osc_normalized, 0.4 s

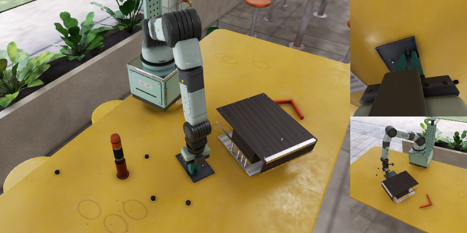R 362 -298 23, 0 0 -100, -54 -84 0, 15. Camera 673 -879 911, -42 60 -68, 82 57 0

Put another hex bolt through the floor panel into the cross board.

[-0.001, 0.001, -0.036, 0.001, 0.001, 0.015, 0.68]
